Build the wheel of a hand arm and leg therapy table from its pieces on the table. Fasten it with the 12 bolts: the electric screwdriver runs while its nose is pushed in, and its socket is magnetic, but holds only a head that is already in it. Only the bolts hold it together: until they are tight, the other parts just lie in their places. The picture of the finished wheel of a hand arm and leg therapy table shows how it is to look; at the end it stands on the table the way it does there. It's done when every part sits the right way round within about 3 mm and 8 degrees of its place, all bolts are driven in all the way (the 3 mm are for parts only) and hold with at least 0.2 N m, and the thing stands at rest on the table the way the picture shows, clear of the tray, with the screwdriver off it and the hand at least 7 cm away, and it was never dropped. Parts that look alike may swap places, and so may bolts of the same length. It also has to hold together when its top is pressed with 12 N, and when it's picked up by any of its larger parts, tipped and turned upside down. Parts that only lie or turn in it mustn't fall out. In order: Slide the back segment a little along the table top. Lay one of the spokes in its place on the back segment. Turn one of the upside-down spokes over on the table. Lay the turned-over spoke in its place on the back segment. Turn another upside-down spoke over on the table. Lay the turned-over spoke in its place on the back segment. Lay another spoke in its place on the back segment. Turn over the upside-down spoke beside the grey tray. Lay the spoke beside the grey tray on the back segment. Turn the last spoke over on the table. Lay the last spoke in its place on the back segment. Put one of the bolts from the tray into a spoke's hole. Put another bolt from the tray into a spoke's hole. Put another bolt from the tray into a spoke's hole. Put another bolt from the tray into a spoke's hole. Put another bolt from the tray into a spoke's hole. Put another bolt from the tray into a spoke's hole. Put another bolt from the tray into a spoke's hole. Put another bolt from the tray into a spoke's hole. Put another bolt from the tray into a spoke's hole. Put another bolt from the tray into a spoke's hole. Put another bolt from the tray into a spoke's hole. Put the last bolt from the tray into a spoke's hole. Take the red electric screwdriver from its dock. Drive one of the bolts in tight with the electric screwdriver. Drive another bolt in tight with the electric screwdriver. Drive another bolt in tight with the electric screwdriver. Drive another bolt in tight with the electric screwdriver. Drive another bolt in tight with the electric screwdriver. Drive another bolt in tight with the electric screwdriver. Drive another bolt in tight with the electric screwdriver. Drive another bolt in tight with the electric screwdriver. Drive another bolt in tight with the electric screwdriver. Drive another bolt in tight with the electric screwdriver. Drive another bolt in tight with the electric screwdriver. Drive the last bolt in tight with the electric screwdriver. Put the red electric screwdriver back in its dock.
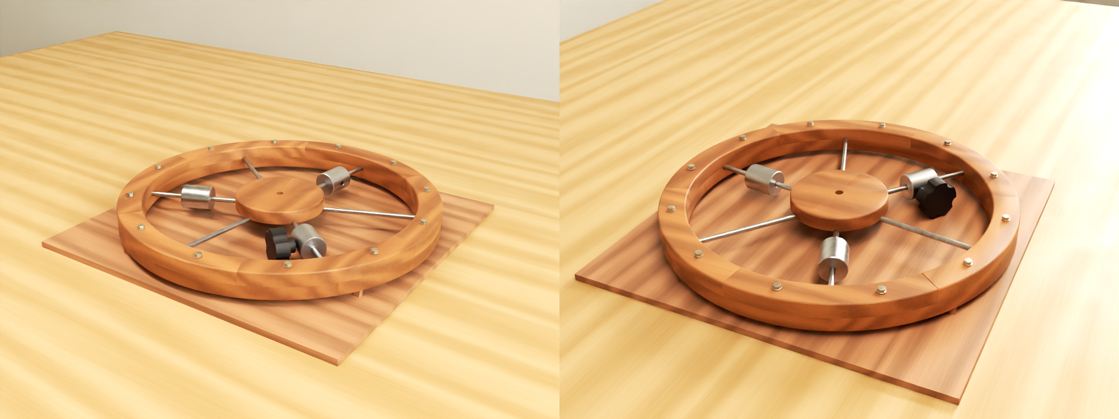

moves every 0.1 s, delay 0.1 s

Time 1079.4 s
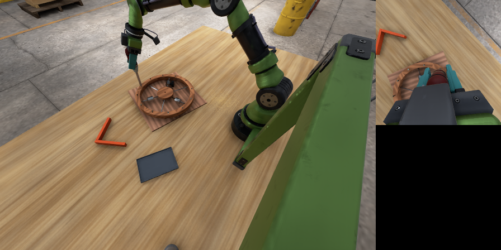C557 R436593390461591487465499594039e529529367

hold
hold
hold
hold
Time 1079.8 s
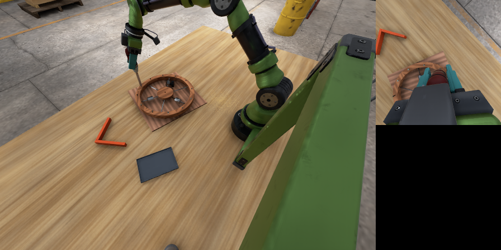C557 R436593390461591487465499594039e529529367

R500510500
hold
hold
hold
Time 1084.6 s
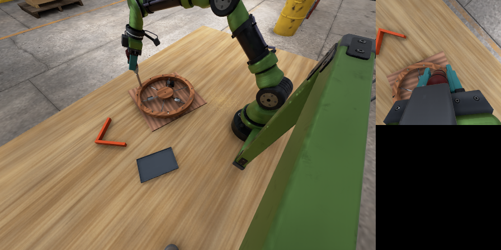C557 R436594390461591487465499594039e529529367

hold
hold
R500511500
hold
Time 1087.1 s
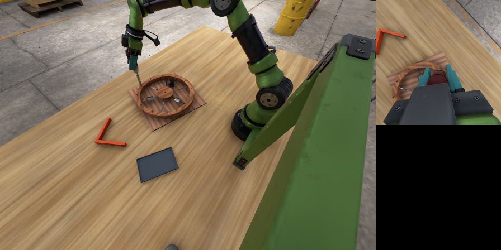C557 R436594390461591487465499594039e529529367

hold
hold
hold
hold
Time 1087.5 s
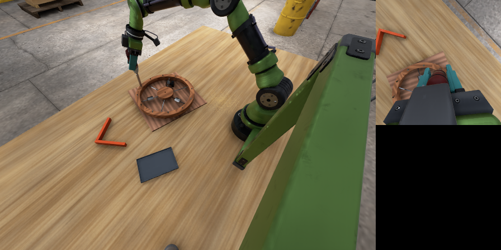C557 R436594390461591487465499594039e529529367

hold
hold
hold
hold
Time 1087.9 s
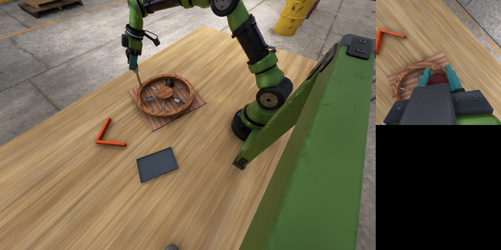C557 R436594390461591487465499594039e529529367

hold
hold
hold
hold
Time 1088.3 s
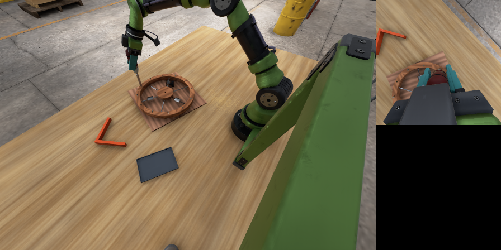C557 R436594390461591487465499594039e529529367

hold
hold
hold
hold
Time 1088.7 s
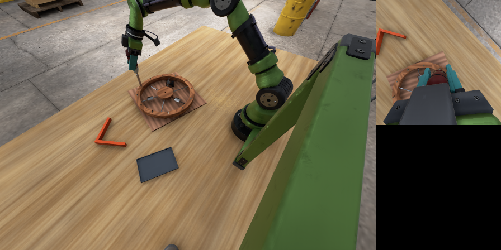C557 R436594390461591487465499594039e529529367

hold
hold
hold
hold
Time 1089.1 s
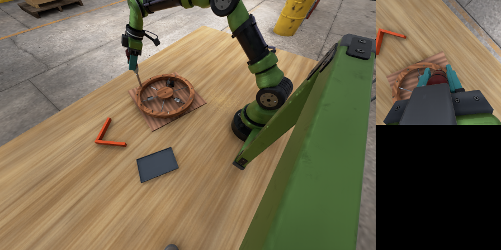C557 R436594390461591487465499594039e529529367

hold
hold
hold
hold
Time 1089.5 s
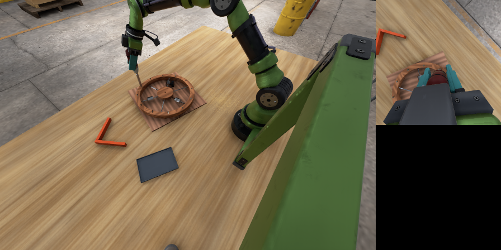C557 R436594390461591487465499594039e529529367

hold
hold
hold
hold
hold
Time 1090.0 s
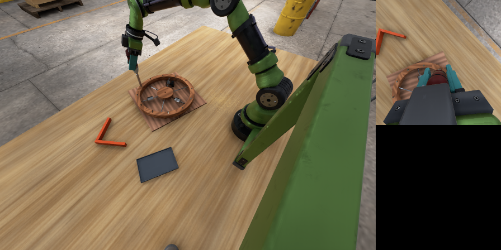C557 R436594390461591487465499594039e529529367

hold
hold
hold
hold
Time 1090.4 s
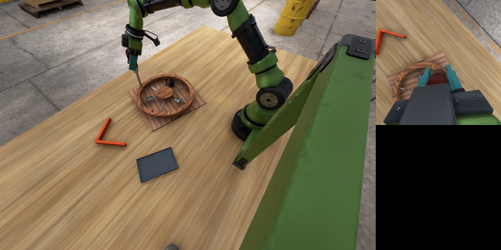C557 R436594390461591487465499594039e529529367

hold
hold
hold
hold
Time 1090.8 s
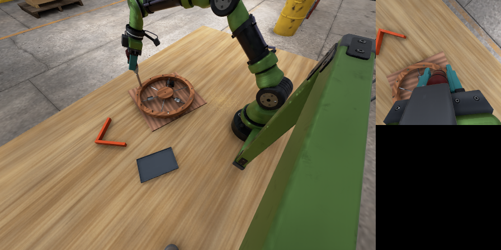C557 R436594390461591487465499594039e529529367

hold
R500508500
R500503500
R501497500
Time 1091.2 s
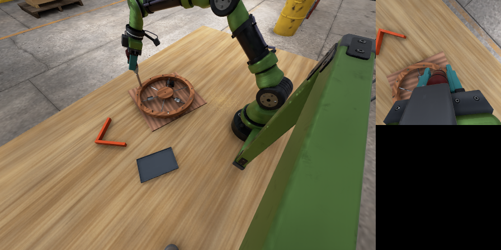C557 R436594390461591487465499594039e529529367

R501491500
R501488499
R500482498
R499484493
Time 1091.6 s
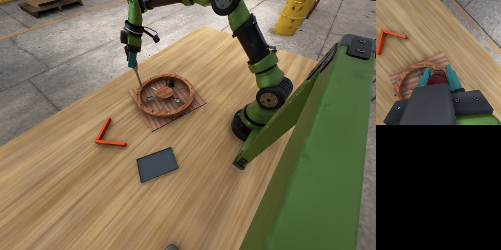C557 R436589390461591487465499594039e529528366

R498488482
R497491471
R496493465
R496495467
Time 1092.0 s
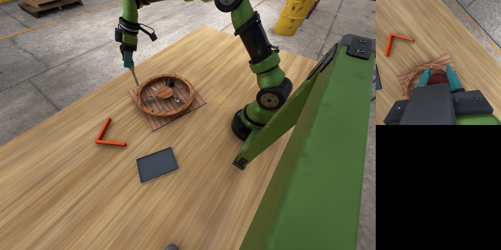C557 R435585377461591487465499594039e530524361

R498498475
R499500485
R500500494
hold
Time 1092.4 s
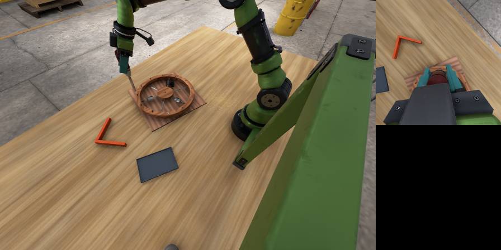C557 R434585371461591487465499594039e531522358

hold
R500499500
hold
hold
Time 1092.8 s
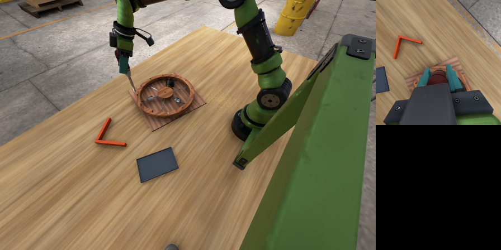C557 R434585371461591487465499594039e531522358

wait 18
R501503500
R502508501
R503511501
R502512500
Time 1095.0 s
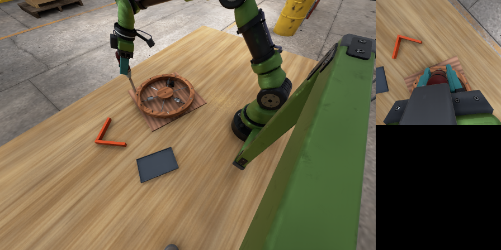C557 R435588372461591487465499594039e531522358

R501510500
R500508500
R500507500
R500509499
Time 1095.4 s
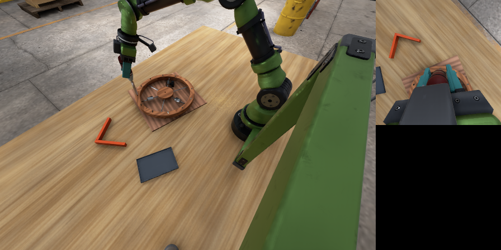C557 R435591372461591487465499594039e531522358

R500509499
R501508500
R501508500
R501509500
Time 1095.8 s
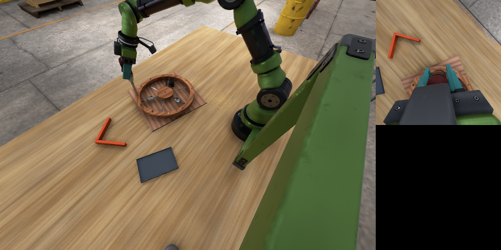C557 R435593372461591487465499594039e531522359

hold
R501510500
R501511500
hold
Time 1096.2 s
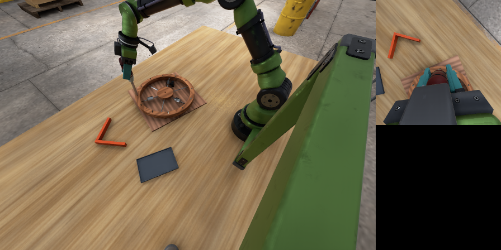C557 R435593372461591487465499594039e531522359

hold
hold
hold
R500511499
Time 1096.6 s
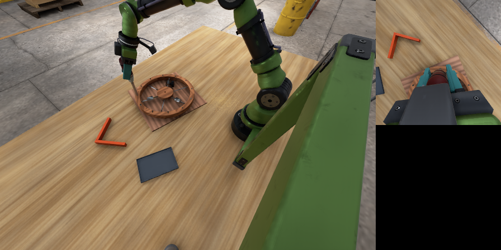C557 R435593372461591487465499594039e531522359

hold
hold
hold
hold
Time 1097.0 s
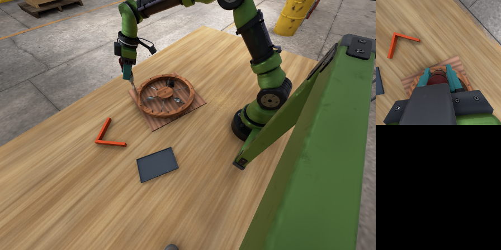C557 R435593371461591487465499594039e530523359

hold
R500511500
hold
hold
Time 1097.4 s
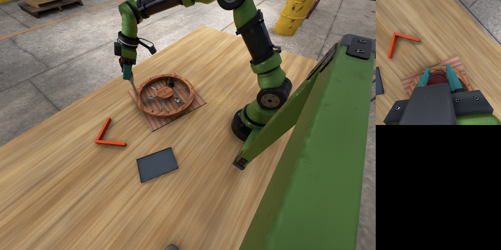C557 R435593372461591487465499594039e530523359

hold
hold
hold
hold
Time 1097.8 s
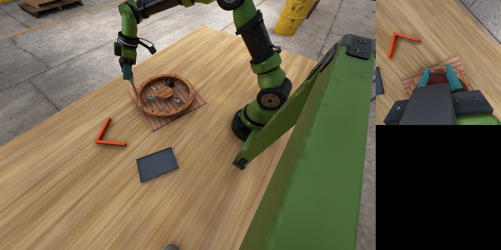C557 R435593372461591487465499594039e530523359

hold
hold
hold
R500511499
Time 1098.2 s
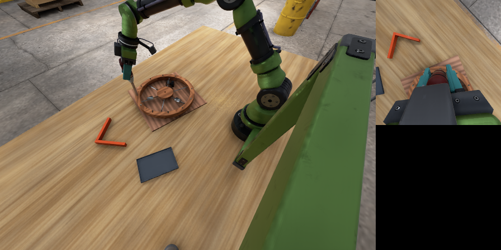C557 R435593372461591487465499594039e530523359

hold
hold
hold
hold
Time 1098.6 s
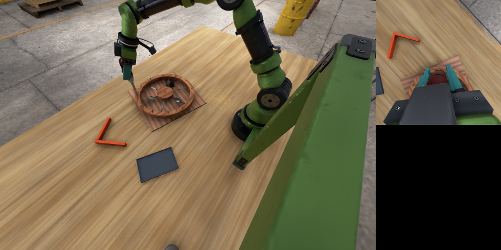C557 R435593371461591487465499594039e530523359

hold
hold
hold
R501511500
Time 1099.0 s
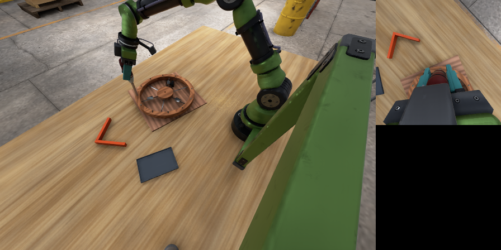C557 R435594371461591487465499594039e530523359

hold
hold
hold
hold
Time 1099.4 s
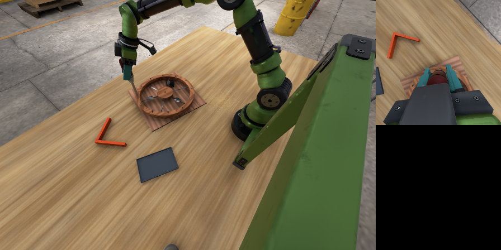C557 R435594372461591487465499594039e530523359

hold
hold
hold
hold
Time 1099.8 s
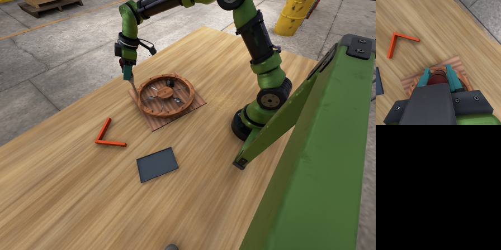C557 R435594372461591487465499594039e530523359

hold
R500511499
hold
hold
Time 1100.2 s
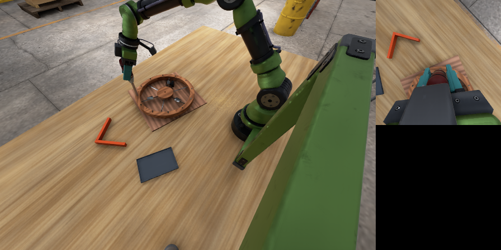C557 R435594371461591487465499594039e530523359

hold
hold
hold
hold
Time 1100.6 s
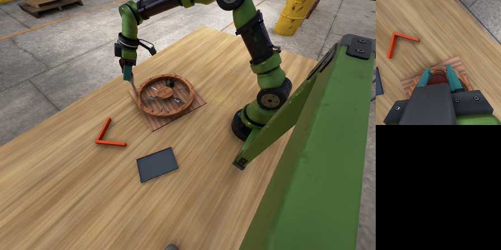C557 R435594371461591487465499594039e530523359

hold
hold
R501511500
hold
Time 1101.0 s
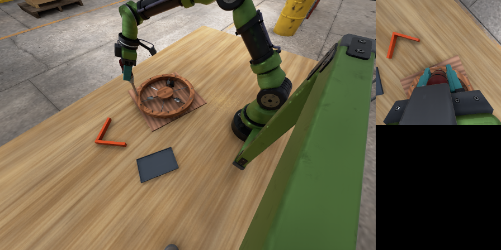C557 R435594371461591487465499594039e530523359

hold
hold
hold
hold
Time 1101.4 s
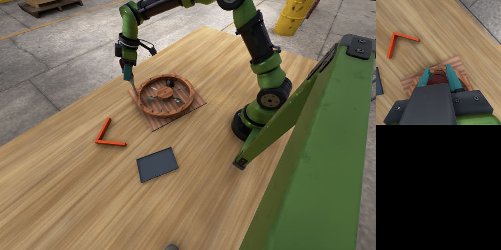C557 R435594372461591487465499594039e530523359

hold
hold
hold
hold
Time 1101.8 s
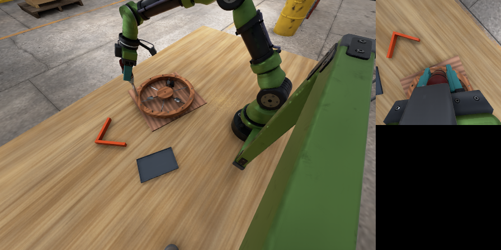C557 R435594371461591487465499594039e530523359

R500511500500500500500
hold
hold
hold
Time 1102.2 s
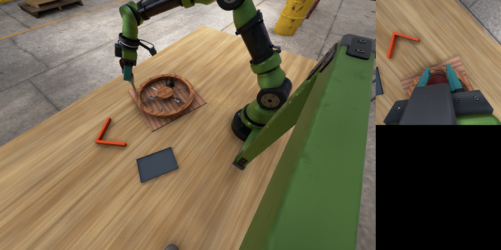C557 R435594371461591487465499594039e530523359

R500510500
hold
hold
hold
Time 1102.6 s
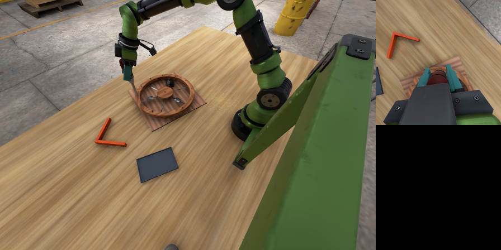C557 R435594371461591487465499594039e530523359

hold
hold
hold
hold
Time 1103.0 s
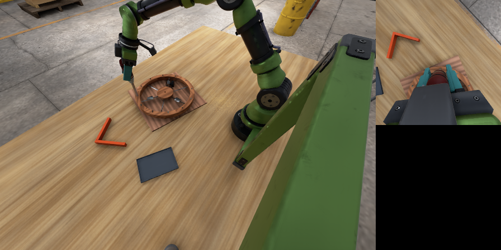C557 R435594371461591487465499594039e530523359

hold
hold
hold
hold
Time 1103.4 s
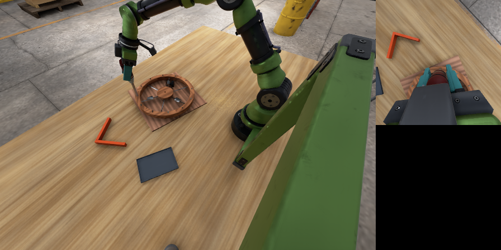C557 R435594371461591487465499594039e530523359

hold
hold
hold
hold
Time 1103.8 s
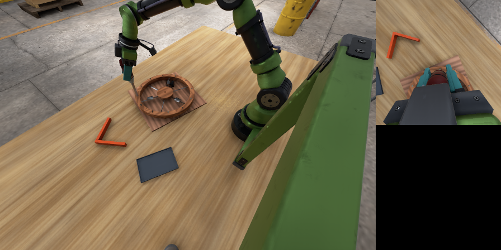C557 R435594371461591487465499594039e530523359

hold
hold
hold
hold
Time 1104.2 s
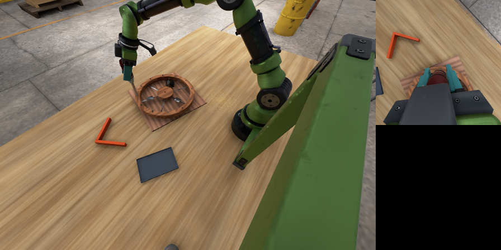C557 R435594371461591487465499594039e530523359

hold
hold
hold
hold
